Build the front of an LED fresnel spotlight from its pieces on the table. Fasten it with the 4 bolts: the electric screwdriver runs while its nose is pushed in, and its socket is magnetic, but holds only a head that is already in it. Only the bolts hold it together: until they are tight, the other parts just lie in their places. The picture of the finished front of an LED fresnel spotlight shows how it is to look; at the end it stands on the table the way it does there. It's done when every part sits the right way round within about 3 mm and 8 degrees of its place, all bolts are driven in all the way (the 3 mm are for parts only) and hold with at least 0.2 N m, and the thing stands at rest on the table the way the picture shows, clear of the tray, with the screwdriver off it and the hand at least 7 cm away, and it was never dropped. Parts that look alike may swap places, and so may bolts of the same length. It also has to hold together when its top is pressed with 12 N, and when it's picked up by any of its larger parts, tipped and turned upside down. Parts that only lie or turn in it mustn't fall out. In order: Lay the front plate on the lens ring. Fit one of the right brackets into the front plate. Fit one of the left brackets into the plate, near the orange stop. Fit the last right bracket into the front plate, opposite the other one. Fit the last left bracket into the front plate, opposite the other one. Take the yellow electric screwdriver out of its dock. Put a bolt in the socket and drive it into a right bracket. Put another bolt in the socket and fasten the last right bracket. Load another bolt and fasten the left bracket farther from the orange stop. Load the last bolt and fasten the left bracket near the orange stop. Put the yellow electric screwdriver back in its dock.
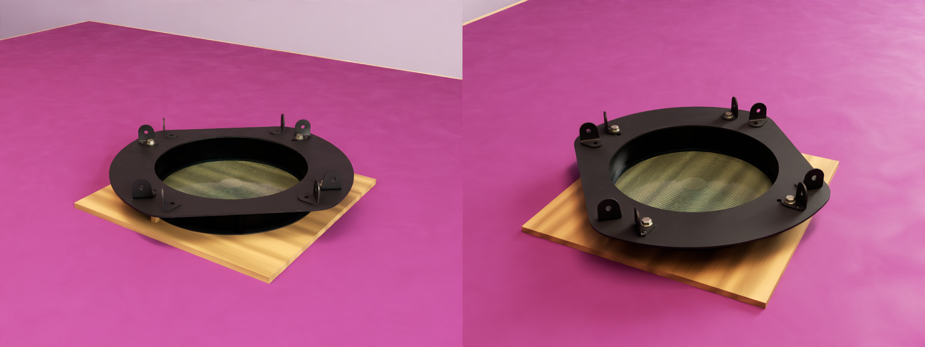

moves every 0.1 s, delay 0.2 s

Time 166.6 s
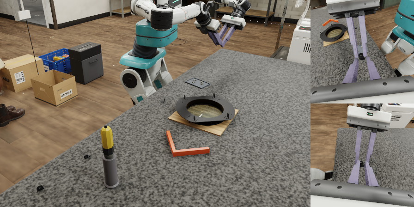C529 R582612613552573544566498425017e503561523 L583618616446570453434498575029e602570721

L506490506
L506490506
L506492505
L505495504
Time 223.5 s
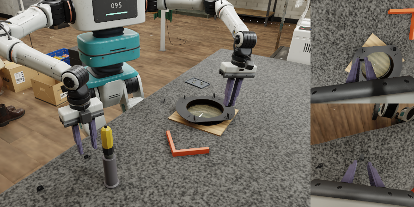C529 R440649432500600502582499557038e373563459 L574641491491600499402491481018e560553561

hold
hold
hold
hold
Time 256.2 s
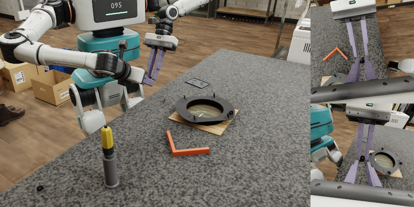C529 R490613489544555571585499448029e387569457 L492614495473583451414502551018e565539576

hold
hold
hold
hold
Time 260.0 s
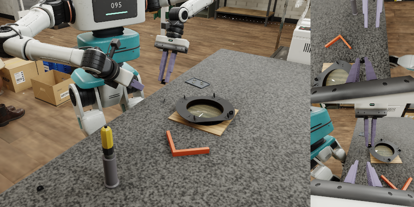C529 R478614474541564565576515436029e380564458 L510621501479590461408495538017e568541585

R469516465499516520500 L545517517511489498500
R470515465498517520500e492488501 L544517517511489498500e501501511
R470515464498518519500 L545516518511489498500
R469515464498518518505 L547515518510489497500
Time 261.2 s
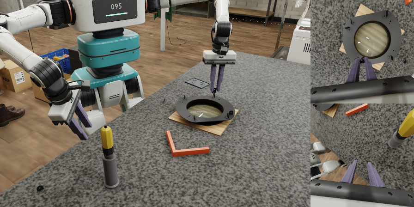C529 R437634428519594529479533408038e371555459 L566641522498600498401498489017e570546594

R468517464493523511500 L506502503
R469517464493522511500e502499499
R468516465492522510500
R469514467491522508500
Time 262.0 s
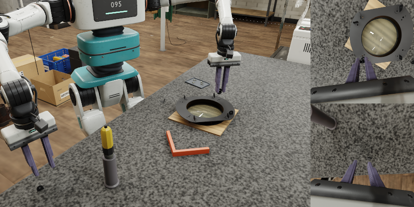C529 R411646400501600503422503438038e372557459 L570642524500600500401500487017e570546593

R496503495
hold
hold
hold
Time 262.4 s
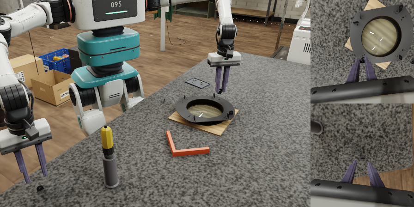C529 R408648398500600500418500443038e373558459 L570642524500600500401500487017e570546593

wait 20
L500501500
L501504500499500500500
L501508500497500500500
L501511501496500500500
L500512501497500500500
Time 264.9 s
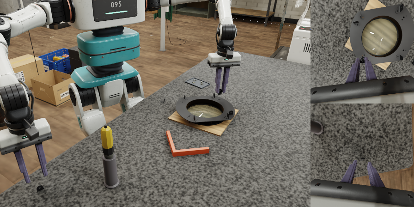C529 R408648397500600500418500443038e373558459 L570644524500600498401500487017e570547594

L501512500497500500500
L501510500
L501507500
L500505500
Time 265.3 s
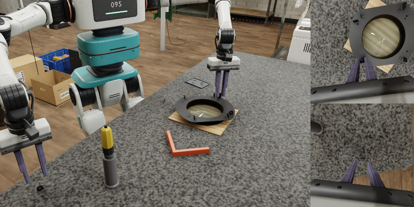C529 R408648397500600500418500443038e373558459 L570649524500600494401499487017e570549595

L500504500
hold
L500504499
hold
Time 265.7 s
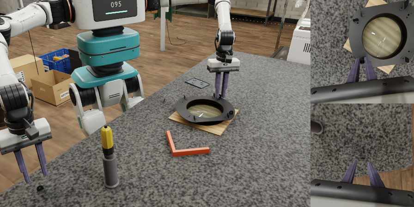C529 R408647398500600500418500443038e373558459 L570650524500600494401500487017e570549595

hold
hold
hold
hold
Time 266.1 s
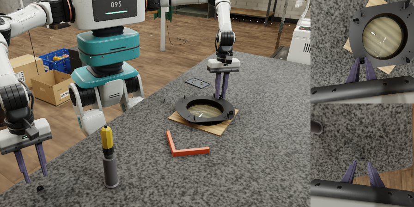C529 R408647398500600500418500443038e373558459 L571650524501600494401500487018e570550595

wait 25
L500502499501500500500
L500502499502499500500
L500502500504499500500
L501501500505499500500
L501501500507499501500
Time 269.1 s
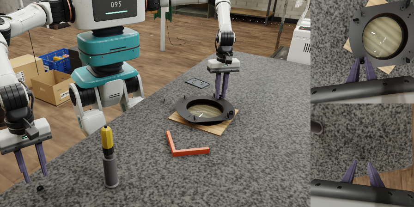C529 R408647398500600500418500443038e373558459 L571650524501600497401500486018e570549592

L501501500508500501500
L501501500508500500500
L501501499507500500500
L501501499507500500500
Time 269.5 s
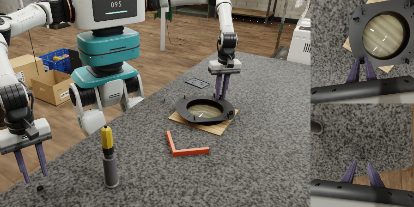C529 R408648397500600500418500443038e373558459 L571650524499600508401500485018e569550585

L500500499507500501500
L501500499507500501500
L501500499506500500500
L500501499505500500500
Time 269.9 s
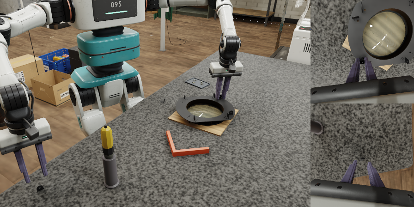C529 R408648397500600500418500443038e373558459 L571650524497598519401500485017e567551577

L500501500504500500500
L500500500503500500497
L500500500500500500500
hold
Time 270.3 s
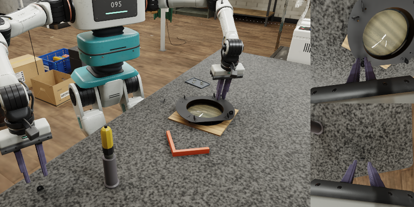C529 R408648397500600500418500443038e373558459 L571650524497596526401501485015e565552572

hold
L500500500500500500497
hold
L500500500500500500497
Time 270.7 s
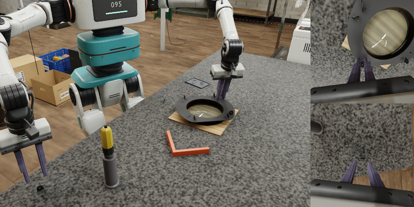C529 R408647398500600500418500443038e373558459 L571650524497597526401501485007e566552573

hold
hold
hold
hold
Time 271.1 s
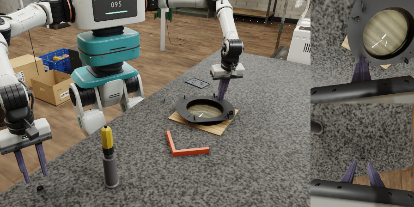C529 R408648398500600500418500443038e373558459 L571650524497597526401501485000e566552573

hold
hold
hold
hold
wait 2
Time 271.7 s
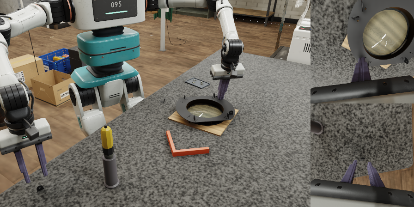C529 R408648397500600500418500443038e373558459 L571650524497597526401501485000e566552573

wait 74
L500500500500500500508
hold
hold
hold
hold
hold
hold
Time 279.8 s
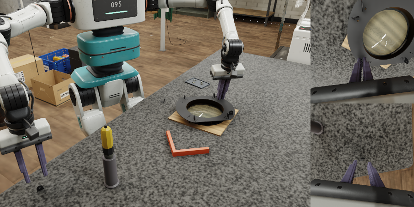C529 R408648397500600500418500443038e373558459 L571650524497597526401501485006e566552573

L500499500
L500498500
L500496500
L500495500500500500511
L500493500499500500500
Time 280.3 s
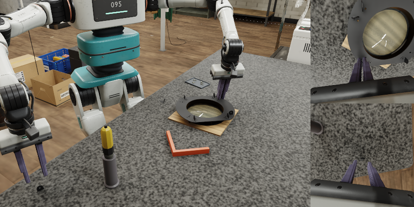C529 R408648397500600500418500443038e373558459 L571650524497597526401501485006e566551573

L500491500497500500528
L500488500493500499500
L500485500490500499532
L499483500487501499500
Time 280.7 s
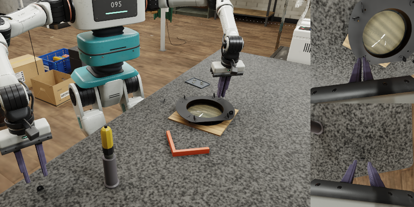C529 R408648397500600500418500443038e373558459 L571646524497597522401501485012e567549578

L499483500486501499500
L499486500489500499500
L499490499493500500500
L499495499
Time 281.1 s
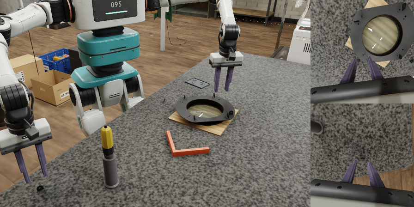C529 R408647398500600500418500443038e373558459 L570639524500600503401500486038e570545592

L500499499499500500500
L500500500
hold
hold
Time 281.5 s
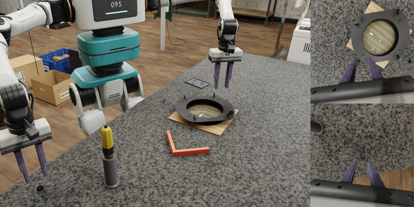C529 R408648398500600500418500443038e373558459 L570637523500600499401500486038e570545595

hold
hold
hold
hold
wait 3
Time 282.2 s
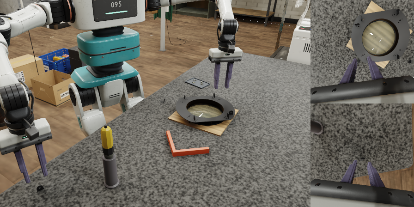C529 R408648397500600500418500443038e373558459 L570637523500600499401500486038e570545595

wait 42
L501501501500502500500
L502501502501505500500
L503503503502509500500
L503506505502514499500
L504509507503519499500
L505511508504522499500
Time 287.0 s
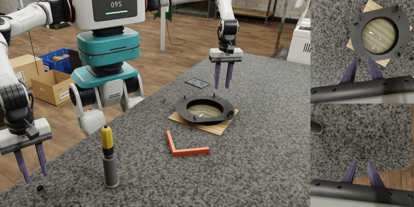C529 R408648397500600500418500443038e373558459 L571638524500600501400500496038e570546594

L506511508505524499500e500501495
L506510509505525499500
L506510508505525500500
L506510508505525500500
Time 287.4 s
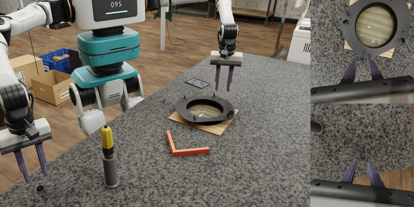C529 R408647397500600500418500443038e373557459 L573643528502600506405500530038e570547593

L507510508505525500500
L507510508506524501500
L506509507505522501500
L505507506504519501500
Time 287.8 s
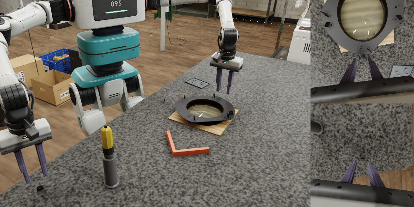C529 R408648398500600500418500443038e373557459 L576647532505599512423496563038e570549591

L503505506503514501500
L502503504503509501500e499498497
L501501502
L501499500500501500500
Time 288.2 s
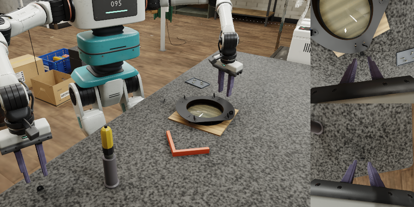C529 R408647398500600500418500443038e373558459 L578650534507598517441491580038e570550590

hold
L500500500500500500500
hold
hold
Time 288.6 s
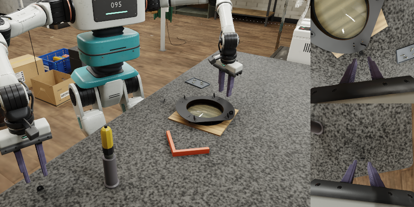C529 R408647398500600500418500443038e373558459 L579650535507598517443490582038e570549590

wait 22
L500501500500500500497
L500503501499500499496
L500507501498500497508e501506505
L500511502498500496500
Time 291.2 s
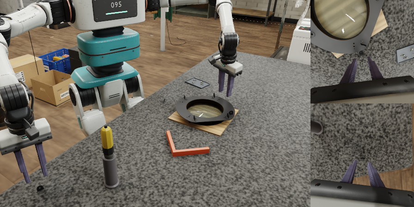C529 R408648397500600500418500443038e373558459 L579650534508598517443490582038e570549590

L501513502498500496497e501509505
L501514502497500496500
L501514503498500497500
L501512503499500498500
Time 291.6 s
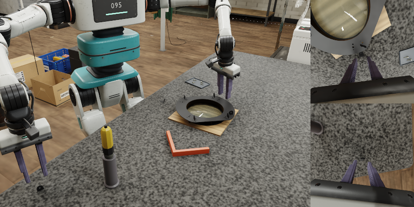C529 R408648397500600500418500443038e373559459 L579655535513598514443496582036e570553592

L501509501
L501506500
L501504500
hold
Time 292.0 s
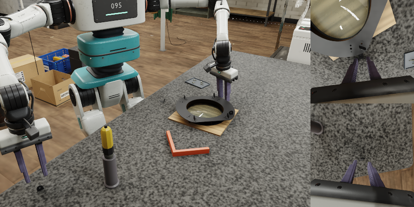C529 R408647397500600500418500443038e373559459 L579660536516598512442499582031e570555592

hold
L500500500500500500497
hold
hold
L500500500500500500508
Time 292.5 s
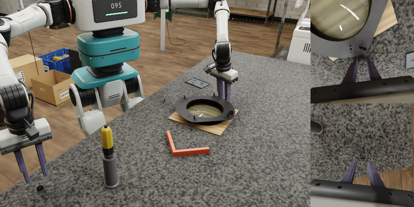C529 R408648397500600500418500443038e373559459 L579660536516598512443499582031e570555592

L500500500500500500497
hold
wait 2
L500500500500500500497
hold
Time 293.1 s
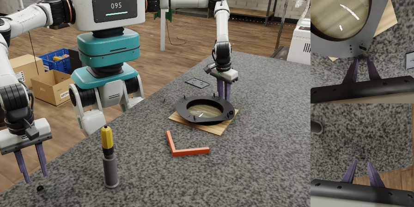C529 R408648398500600500418500443038e373559459 L579660536516598512442499582025e570555592

L500500500500500500497
hold
hold
L500500500500500500496
L500500500500500500508
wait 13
R501499502500499500500 L500498500
R505497506501498499500 L500494500
R510493513501495497500 L500489500
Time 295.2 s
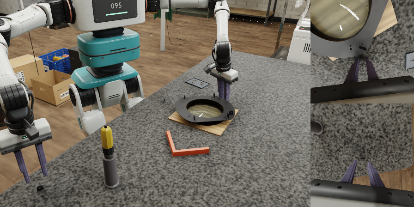C529 R408647398500600500419500442038e373558459 L579660536516598512443499582023e570555592

R517489521502492495500 L498482500
R524486528503489494500 L494475498499500502500
R529483535504487493500 L488472494497500505500
R532481538504486492500 L479472490495500508500
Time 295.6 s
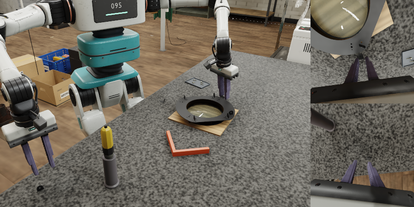C529 R416643406506600503426506433038e367556460 L578653536515598511443499582023e571552595

R532481538504485491500 L469474485493500512500
R532481539504485491500 L461477481491500515500
R532481539503485490500 L456478478489500517500e500497510
R532481539503485490497 L453479477488500518500
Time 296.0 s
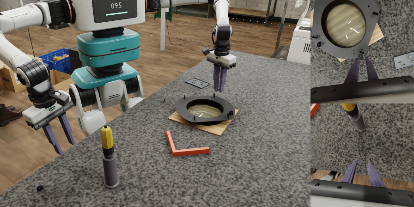C529 R429635423517598510444518419038e362554462 L566641529498600501443498582023e571550600

R532482539502486490508 L451481476488500518500
R532483538502486490500 L450482476488500519500
R532482538501486489500e500497500 L450481476488501519500
R533481538501486489508 L450481477487501519500
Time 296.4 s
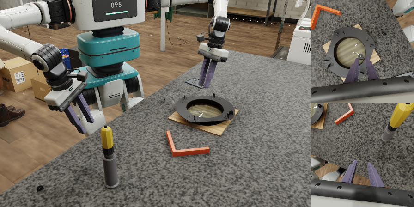C529 R443627439528594518466527410036e360553463 L544632519472595484443498582023e571551603

R534479540500486488500 L450483477487500519500
R534479541500486488500 L450485476487499520500
R532479540500487488497 L450485474487500520500
R531479539500487488500e507497497 L450487474487500519500e500516491
